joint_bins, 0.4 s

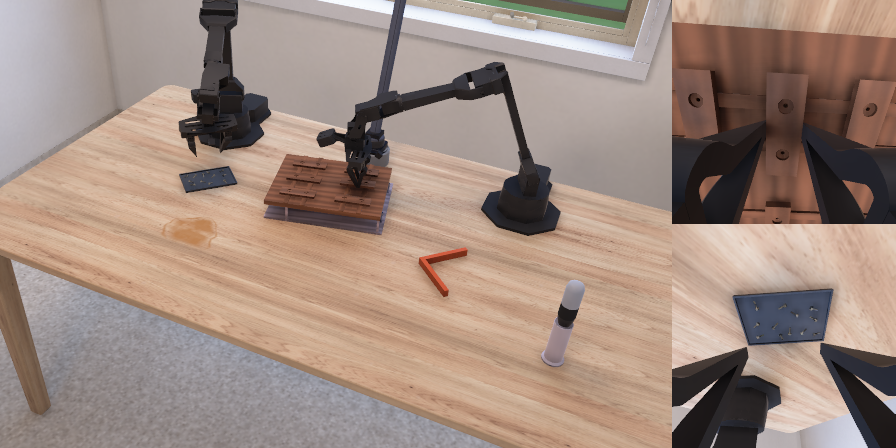R joints 26 5 108 -6 85 -19, 343 -360 113, -21 -23 -95, 72 -70 0, 66. L joints 67 24 85 0 72 -9, 241 49 79, 0 1 -100, 97 24 0, 29. Camera 1721 614 1085, -74 -31 -59, -42 91 4

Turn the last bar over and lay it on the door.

128 128 128 128 128 128 253 128 128 129 129 125 128 75
